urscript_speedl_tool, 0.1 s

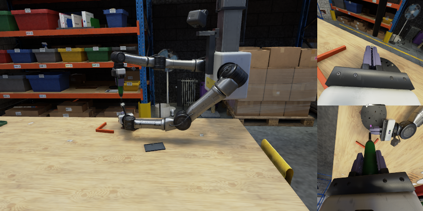R -266 265 1316, -2 100 -1, 56 0 -83, 30. L -261 482 1309, -41 0 91, 91 0 41, 2. Base. Camera 583, -1 31 95, 100 3 0

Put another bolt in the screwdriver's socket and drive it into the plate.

speedl(in_tool([0.000, 0.000, 0.000, 0.00, 0.00, 0.00]), a=5) # right
rq_move(254) # right
speedl(in_tool([0.010, 0.000, 0.000, 0.00, 0.00, 0.00]), a=5) # left
rq_move(240) # left
set_base([0.000, 0.000, 0.00])
